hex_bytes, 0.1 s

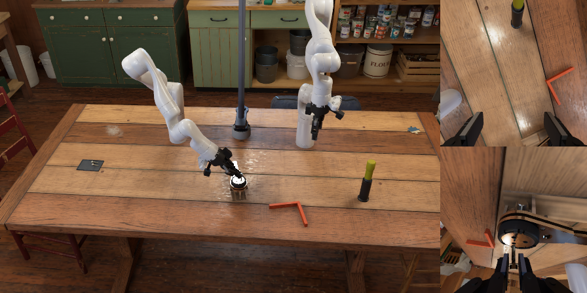R 25 1172 1357, 68 73 -2, -12 14 98, 13. L 360 1009 1415, 0 100 0, -39 0 -92, 81. Camera 2060, -2 60 80, 100 4 0

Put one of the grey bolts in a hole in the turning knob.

80B7F9809800800800EA78017FF8008008008000E9
